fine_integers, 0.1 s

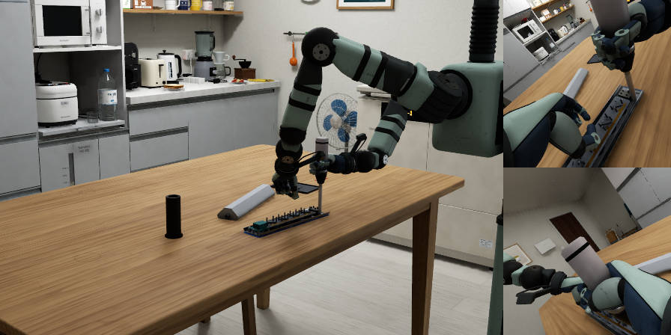R 417 198 926, -34 94 0, 94 34 3, 0, tips 12 42 99, 18 42 102, 4 30 98, -10 36 99. L 450 265 835, -12 -28 -95, -92 40 0, 2, tips 14 -29 91, 15 -50 92, 5 -37 62, -9 -34 56. Base. Camera -610 1647 1326, 64 -73 -23, -75 -66 1
41703,19842,92636,-9268,-13693,-9728,0,1238,4163,9945,1782,4219,10250,425,2982,9755,-976,3649,9886,45037,26540,83522,15689,-23995,2493,223,1418,-2867,9071,1519,-5022,9163,544,-3678,6217,-856,-3392,5561,0,0,0

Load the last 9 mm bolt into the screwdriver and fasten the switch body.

41658,19791,93064,-9228,-13629,-9747,0,2196,6382,8646,1592,2011,8704,424,2850,9647,-944,3523,9812,45049,26539,83521,15688,-23993,2491,262,1426,-2853,9070,1435,-5076,9157,541,-3678,6227,-857,-3387,5498,-5,-4,-1
